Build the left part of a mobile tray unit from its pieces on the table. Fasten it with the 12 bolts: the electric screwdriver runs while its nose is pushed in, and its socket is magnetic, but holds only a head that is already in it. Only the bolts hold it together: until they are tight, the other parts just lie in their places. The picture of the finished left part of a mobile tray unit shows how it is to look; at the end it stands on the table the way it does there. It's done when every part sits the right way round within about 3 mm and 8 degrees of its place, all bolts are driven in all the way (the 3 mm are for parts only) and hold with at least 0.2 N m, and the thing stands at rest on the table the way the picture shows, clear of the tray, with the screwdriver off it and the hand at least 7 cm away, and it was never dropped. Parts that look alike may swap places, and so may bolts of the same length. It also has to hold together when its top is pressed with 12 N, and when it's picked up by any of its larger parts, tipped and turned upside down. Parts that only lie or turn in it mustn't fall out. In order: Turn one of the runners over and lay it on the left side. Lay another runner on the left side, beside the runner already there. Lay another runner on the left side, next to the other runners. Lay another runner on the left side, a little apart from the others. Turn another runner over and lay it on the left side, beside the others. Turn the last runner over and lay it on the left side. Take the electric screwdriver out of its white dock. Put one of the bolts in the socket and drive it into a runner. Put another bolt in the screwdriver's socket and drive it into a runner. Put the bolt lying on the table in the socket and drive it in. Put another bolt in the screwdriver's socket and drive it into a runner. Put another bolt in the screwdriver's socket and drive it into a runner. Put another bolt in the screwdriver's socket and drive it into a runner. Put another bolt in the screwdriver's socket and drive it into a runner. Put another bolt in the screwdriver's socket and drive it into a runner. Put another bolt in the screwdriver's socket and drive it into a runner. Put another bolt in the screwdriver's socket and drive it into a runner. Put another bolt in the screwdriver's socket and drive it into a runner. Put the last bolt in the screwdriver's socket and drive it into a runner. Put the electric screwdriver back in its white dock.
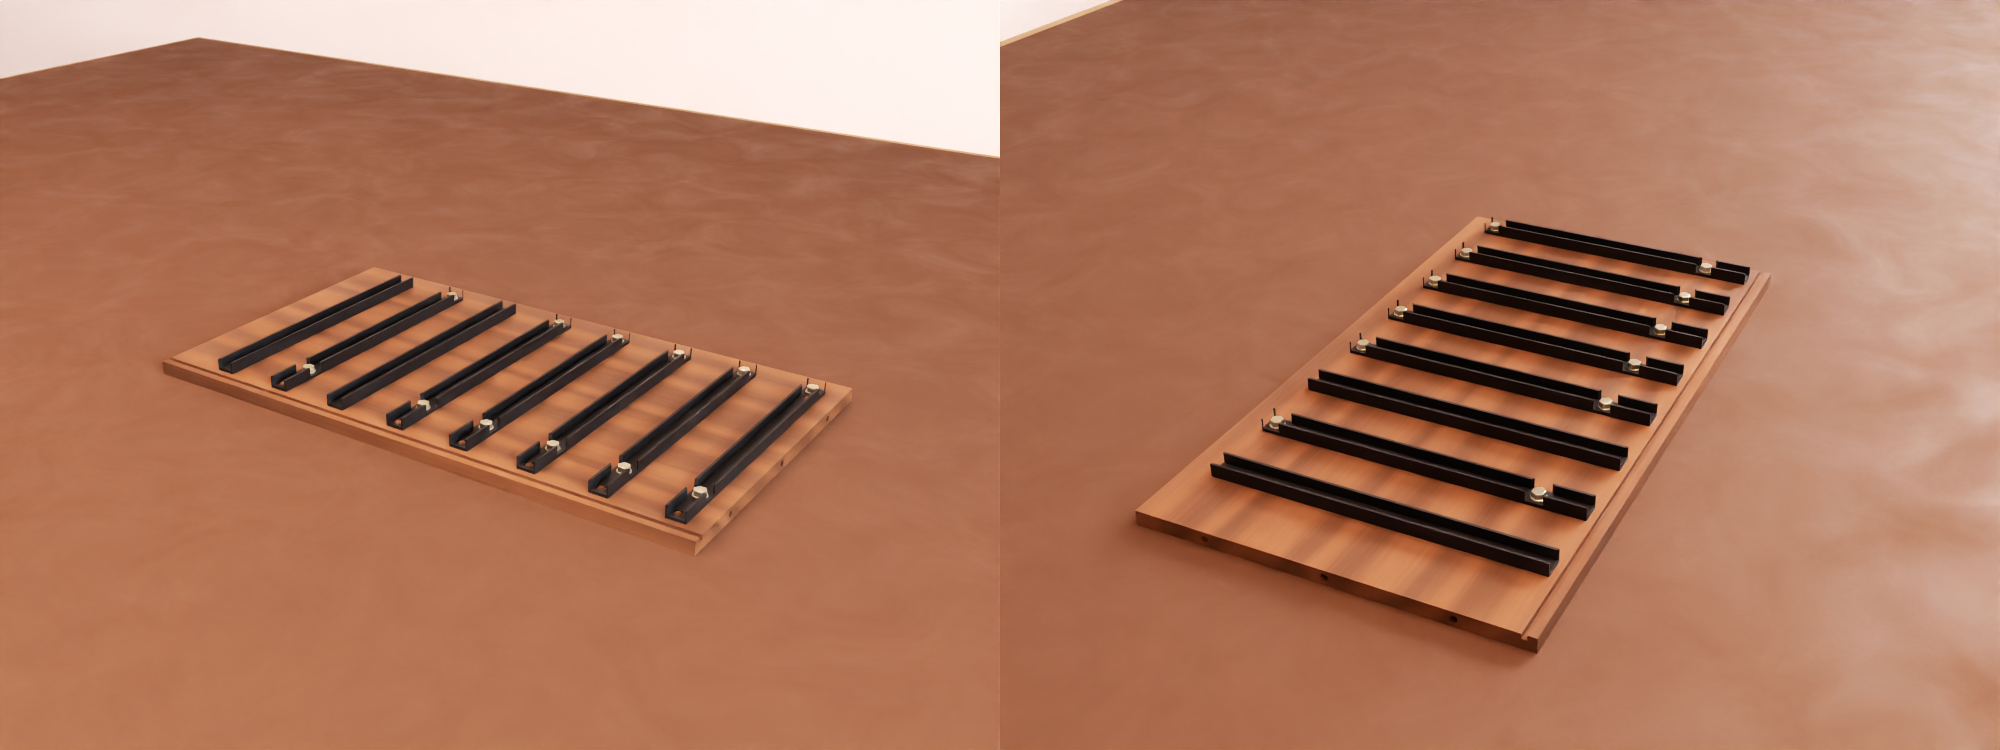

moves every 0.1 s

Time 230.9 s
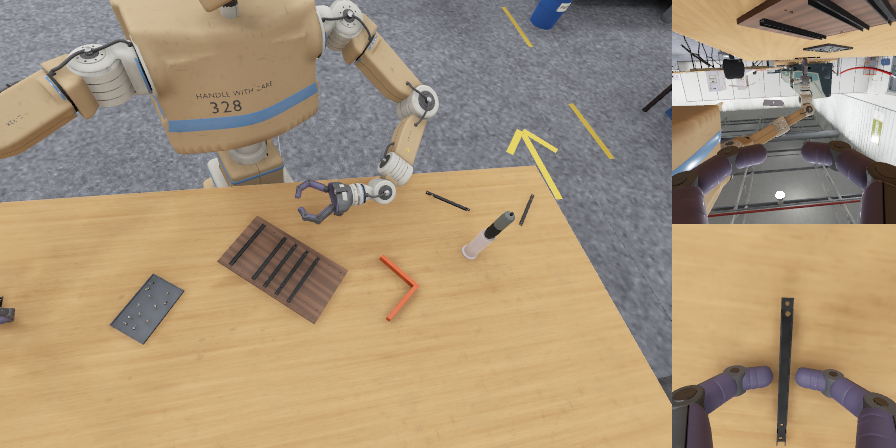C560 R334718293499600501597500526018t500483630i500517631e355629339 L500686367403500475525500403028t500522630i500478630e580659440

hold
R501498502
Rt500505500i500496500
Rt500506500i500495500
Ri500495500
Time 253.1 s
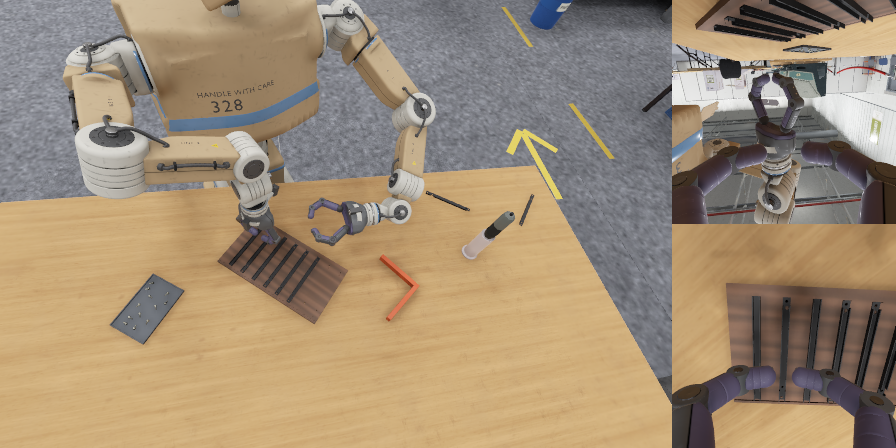C560 R478700349500600500586500449013t500485630i500514631e431609333 L509685352403500475525500403028t500522630i500478630e574656427

hold
hold
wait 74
L500499501t500496500i500505500
L509500504499501496500
L521500509498501491500t500496500
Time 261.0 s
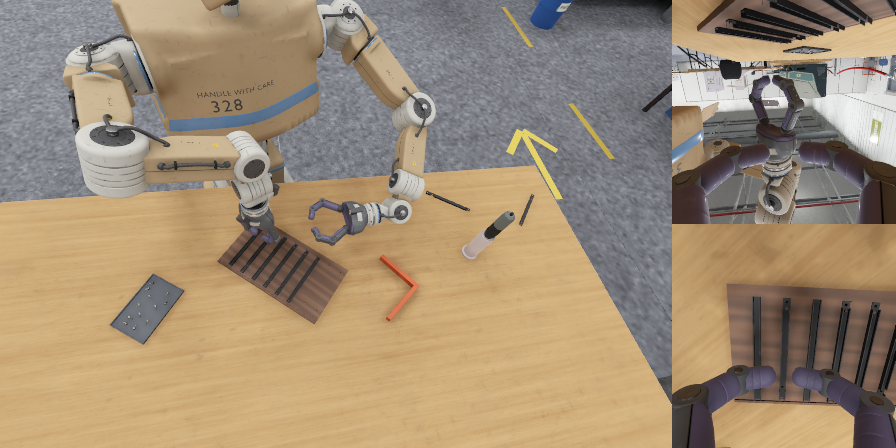C560 R478701349500600501586500449013t500485630i500514631e431609333 L510686352403502476524499403022t500519630i500481630e575655427

L535499514498502486500t500499498i500504498
L543498517497503482500t500495497i500509496
L549498517496504480500t500493496i500512494
L551498517496504480500t500501502i500497502
L551498517497504480500
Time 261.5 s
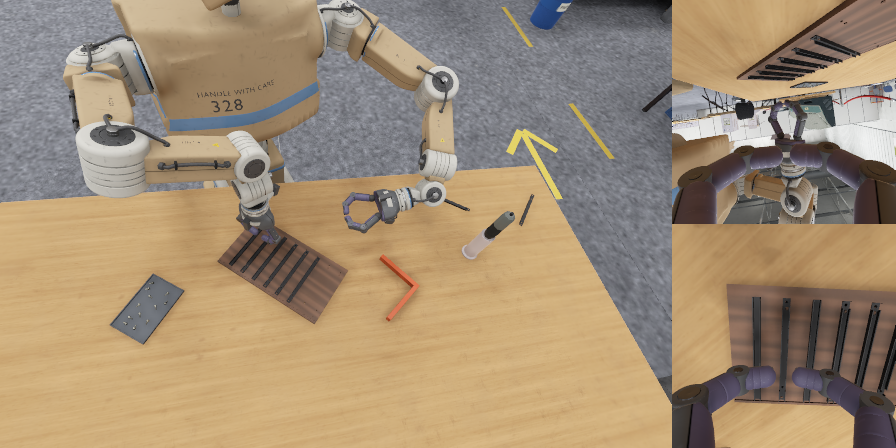C560 R478701349500600501586500449013t500485630i500514631e431609333 L533687361407530479518488402006t500514627i500491627e585637433

L551497518497504479500
L551498520497504478500
L548500521498505479500
L548501521498505479500
L548502521498506479500
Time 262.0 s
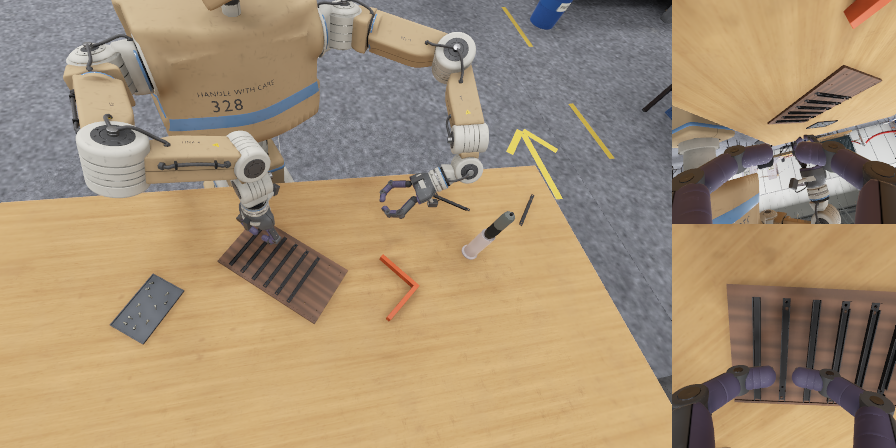C560 R478701349500600501586500449013t500485630i500514631e431609333 L559688372422561483506480402018t500518630i500483631e588617437

L547505521499506479500e494481495
L547507520499507479500
L546510520500507479500e493493490
L546511519500508479500
L546514518501508479500e494504487
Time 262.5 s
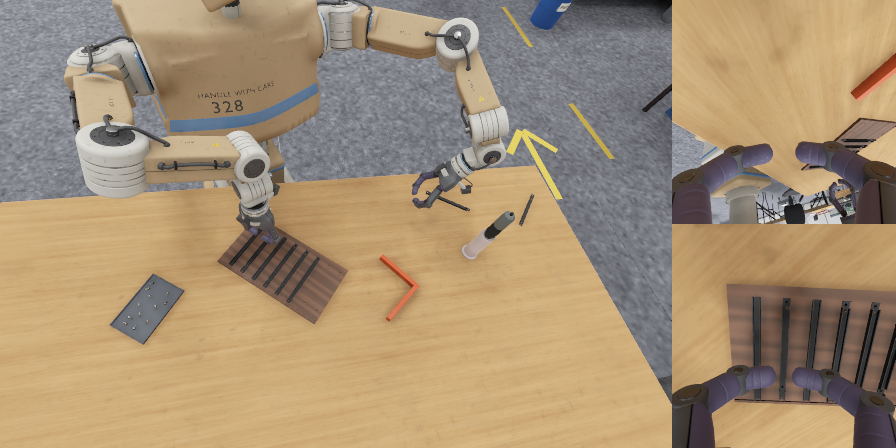C560 R478701349500600501586500449013t500485630i500514631e431610333 L584694384447584489488480403018t500518630i500483631e586610436

Re501498501 L547515517501508479500e495508487
L546516517501508480500e497511489
L546514517501509479500e498511492
R498499501 L545516519501508479500e501514497
L545516520501508480500e503515502
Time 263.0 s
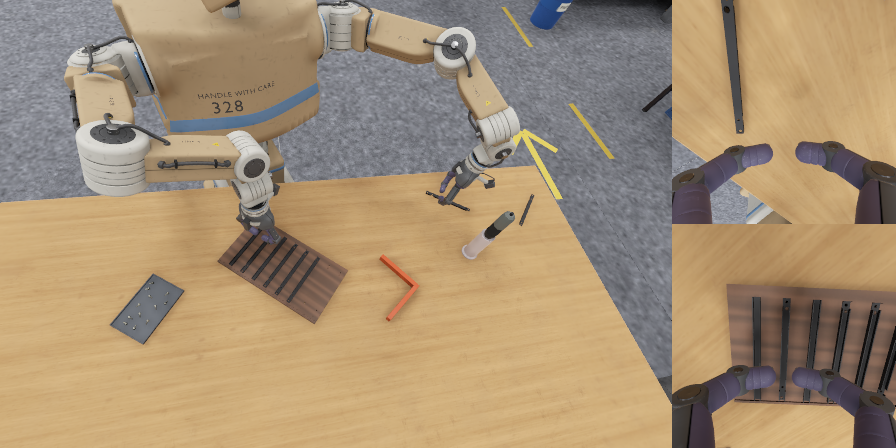C560 R478701349500600501586501449013t500485630i500514631e431609333 L610702394478597497469490405018t500518630i500483631e586615434

L541516519501507482500
L534517515502506485500e502519501
L521513507501504489500
L509517504
L502516501500501497500
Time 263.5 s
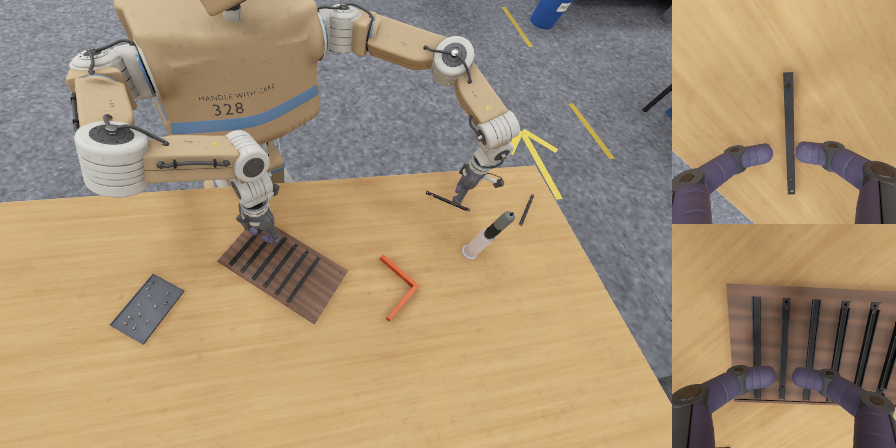C560 R478700349500600501586500449013t500485630i500514631e430609333 L625711400499600500460500408018t500518630i500483631e588622437

L499517502500500498500e497516494
L498510501
hold
hold
hold
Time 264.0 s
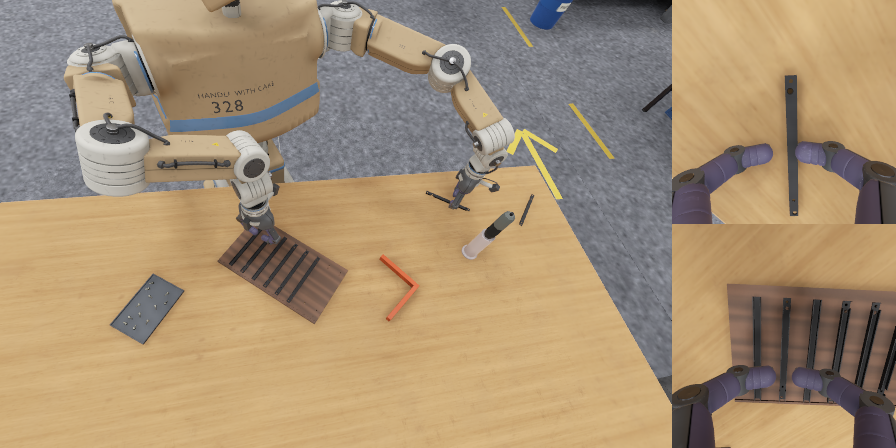C560 R478700349500600501586500449013t500485630i500514631e431609333 L625716400500600500460501408018t500518630i500483631e587625436

hold
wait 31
L496500499
L494502496
L493504495
L495504498
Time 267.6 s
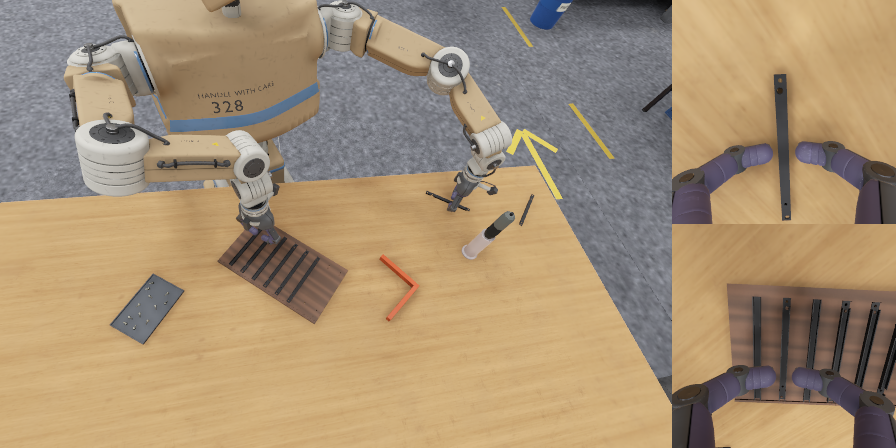C560 R478700349500600501586500449013t500485630i500514631e431609333 L624718398500600500460501408018t500518630i500483631e587626434

L497503500
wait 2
L498498502
Lt500494500i500505500
hold
Lt500495500i500505500
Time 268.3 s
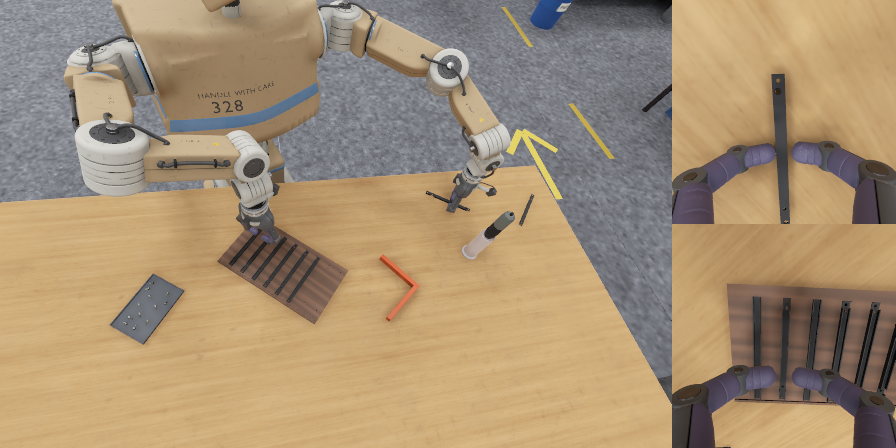C560 R478700349500600501586500449013t500485630i500514631e431609333 L624719398500600500460500408011t500513630i500486631e587627434

Lt500497500i500505500
Lt500497500i500505500
Lt500501499i500501499
Lt500500498i500503497
Lt500497497i500506496
Lt500496497i500507496
Lt500498499i500504499
hold
Lt500498499
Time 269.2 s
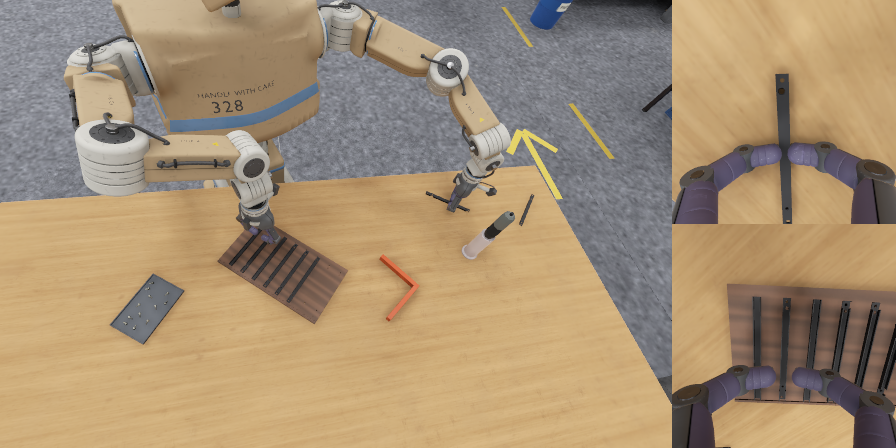C560 R478700349500600501586500449013t500485630i500514631e431609333 L624719398500600500460500408005t500512629i500490630e587627434

Lt500497499
Li500504498
hold
Li500505498
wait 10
Lt500498499i500504498
Lt500499500i500502499
Lt500501500i500499500
Lt500503500i500497500
hold
hold
Li500498500
hold
Lt500500501
hold
L498497501t500498501i500502501
L498497500t500495500i500504500
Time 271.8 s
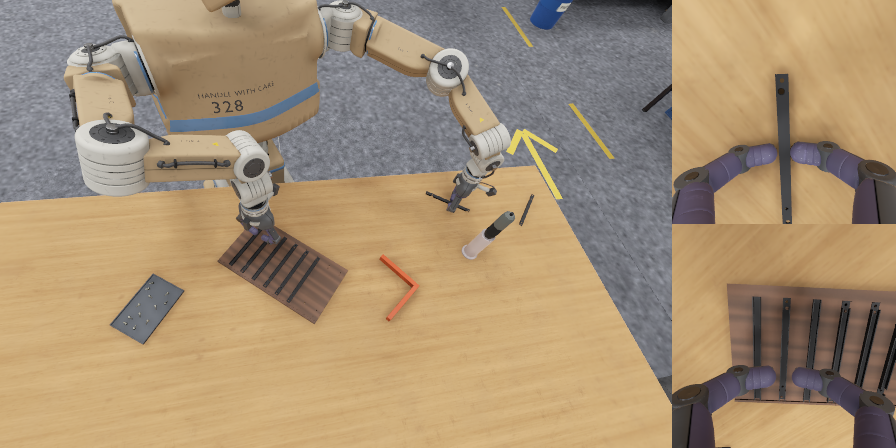C560 R478700349500600501586500449013t500485630i500514631e431609333 L624719398500600500460500408009t500513630i500487631e587627434

Lt500495500i500505500
Lt500496500i500505500
Lt500500499i500502499
L498499502t500499498i500505497
hold
Lt500497498i500505497
Li500505498
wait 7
Lt500497499
hold
hold
hold
hold
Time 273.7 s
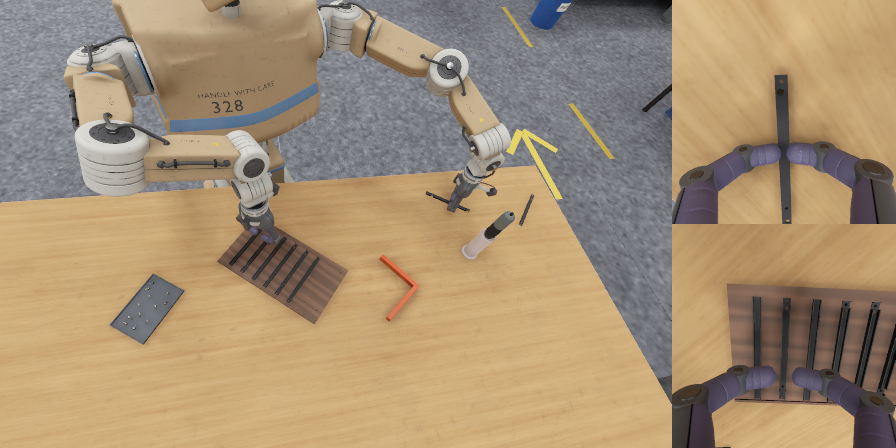C560 R478700349500600501586500449013t500485630i500514631e431609333 L624719398500600500460500408005t500511630i500489631e586627434

hold
hold
Lt500498499i500504498
Lt500499500i500501500
Lt500501500i500499500
Lt500503500i500497500
Lt500503500
hold
hold
Lt500501500i500499500
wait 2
Lt500495500i500505500
hold
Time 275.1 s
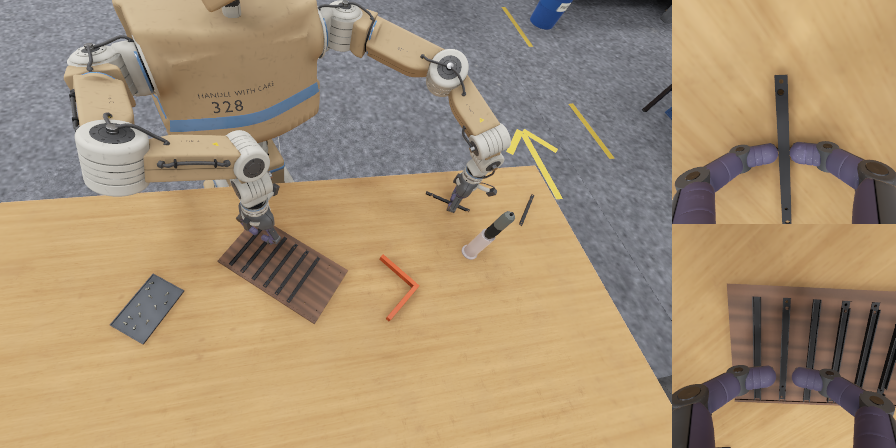C560 R478700349500600501586500449013t500485630i500514631e431609333 L624719398500600500460500408007t500512630i500488631e586627434

Li500505500
Lt500501500i500501499
Lt500499498i500504497
L498498501t500498498i500505497
Lt500497499
hold
Lt500497499
Lt500497498i500506497
Lt500496498i500507497
Li500508496
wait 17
Lt500495497
hold
hold
hold
hold
hold
hold
hold
hold
hold
hold
hold
hold
hold
hold
L497495502
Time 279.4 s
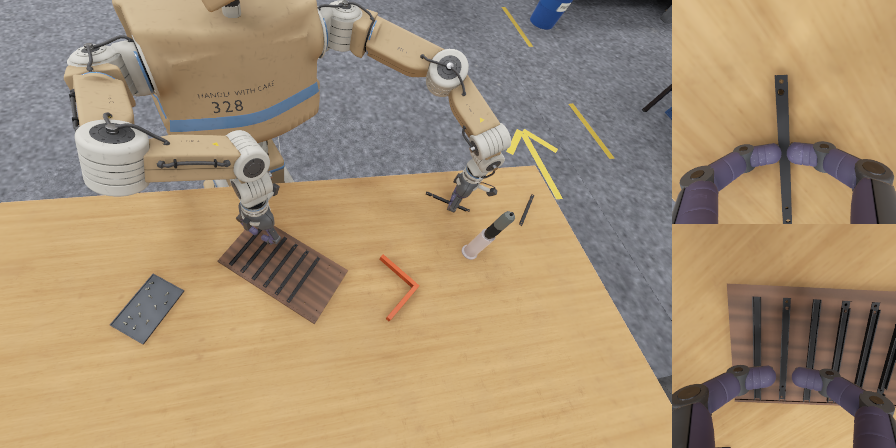C560 R478700349500600501586500449013t500485630i500514631e431609333 L624719398500600500460500408004t500511629i500490630e586627434

L497485502
L494474501500499500500
L485467499500496500500
L473466498500492500500
L460470496500488500500
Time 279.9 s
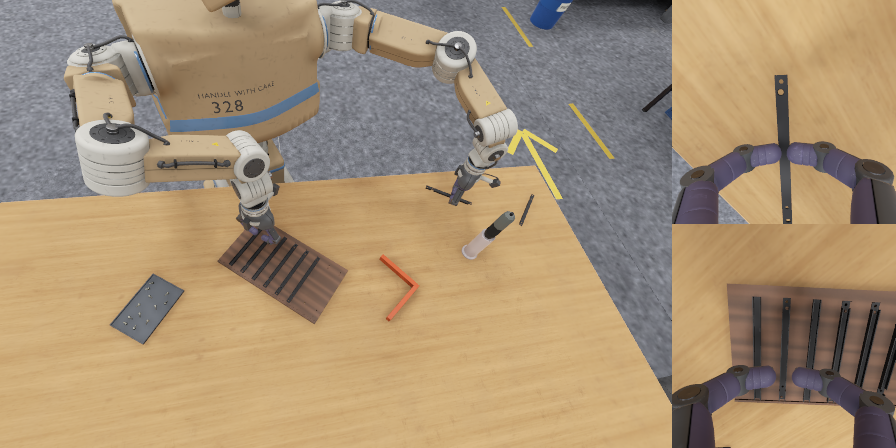C560 R478700349500600501586500449013t500485630i500514631e431609333 L619707397501600500465500406004t500511630i500490630e589618440

R499498501502501498500t500492500i500508500 L450475495500485501500e503484511
R502496501507502494500t500489500i500511500 L447479494500484501500e499483504
R504493501511502489500 L447481494500483501500e495481498
R504492501515503485500 L446482495501483501500e493482493
R506489502517504483500t500499500 L445479493501483501500e490480488
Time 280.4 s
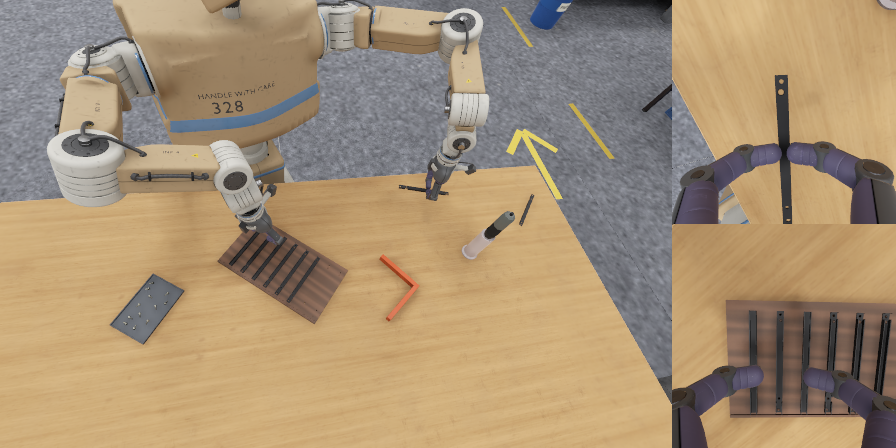C560 R480698350513598515584497446034t500474630i500525631e420612329 L593696393501600500493500400004t500511630i500490630e589609444

R507491502518504482500 L445483491501483501500
R506492502518504482500 L445487491501483501500e486485479
R507490501518504482500 L445488492500483501500
R507491502518504482500 L445489494500483501500e483487477
R508492503519504482500 L444490494500483501500e478486475
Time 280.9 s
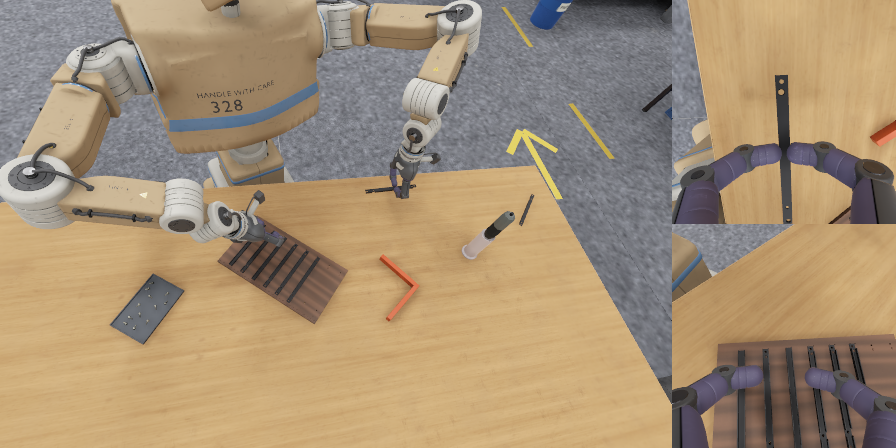C560 R485694351542579544578492439035t500474630i500525631e401624324 L565689387501600500524500403004t500511630i500490630e582601434

R508492503519503483500 L446490492501484501500
R507492504519502483500 L446493492501483501500
R507492503519502483500 L447495492500483501500
R507493504520502484500 L447495494500483501500e473497473
R508492505520502484500 L449494495500483501500
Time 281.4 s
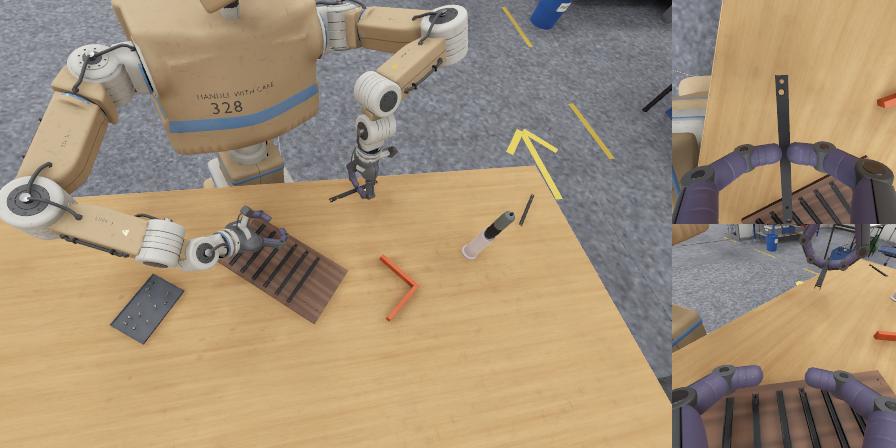C560 R489689353562545564574494433035t500474630i500525631e392639326 L538686382501600501551500414004t500511630i500490630e570597420

R508492505520502484500 L449494495500484501500e466491476
R510492506519502484500 L453496495500486501500
R516493511519502484500 L464497495500489501500e473496484
R523495517516502487500 L478499497500493501500
R529496524510501492500 L490498498499496501500
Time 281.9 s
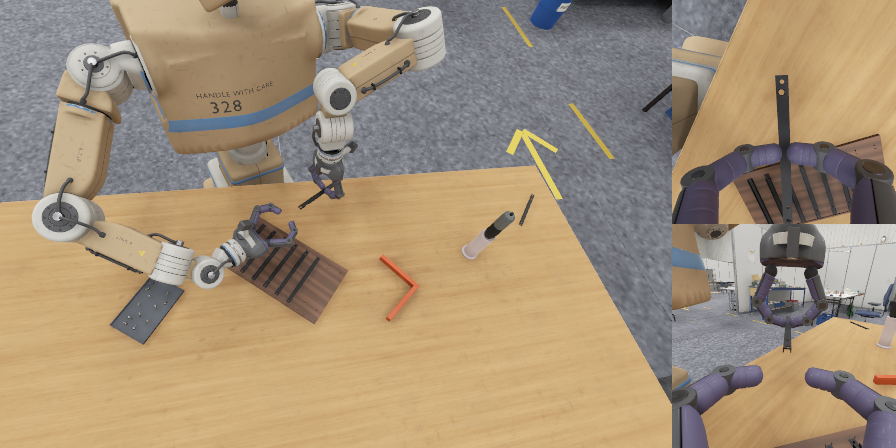C560 R496685358571505571571499429035t500474630i500525631e394656331 L517685378501600501569500428004t500511630i500491630e555594409

R529497527504501497500t500502499i500498499 L498499501
R527499525t500504499i500495498 Li500507496
R521500521t500507498i500490496 L500499502
R517500519t500508497i500488495
R515499517e513502501
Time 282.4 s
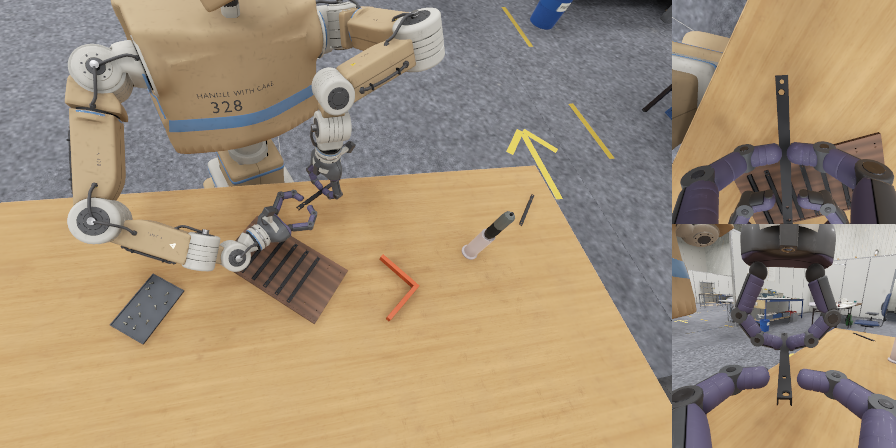C560 R508685369571500570570500429018t500481628i500516627e403662334 L516685378500600500570500429004t500511630i500490630e555594409

R513498514t500497502i500505503
R511498511
R506499506
hold
Rt500499500
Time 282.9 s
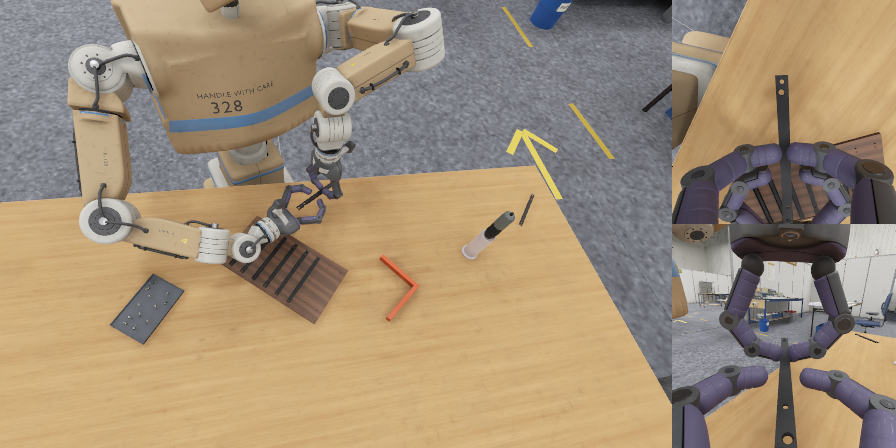C560 R513685374571500570570500429026t500478630i500521630e407663335 L517685378500600500570500429004t500511630i500490630e555594409

hold
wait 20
R501498502
R502497502t500505500i500496500
Rt500506500i500495500
hold
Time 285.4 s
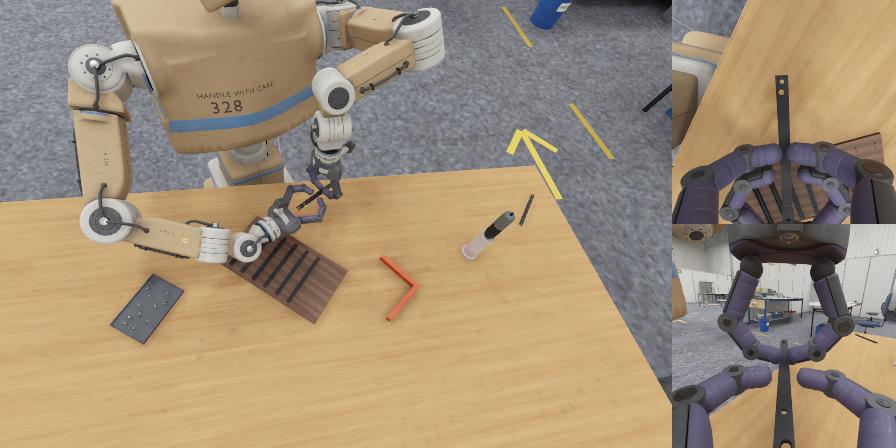C560 R513684374571500570570500429018t500483630i500518630e407663335 L517685378500600500570500429004t500511630i500490630e555594409

Rt500503500i500495500
Rt500502500i500495500
Rt500502500i500495500
Rt500503500i500495500
Rt500504500i500495500
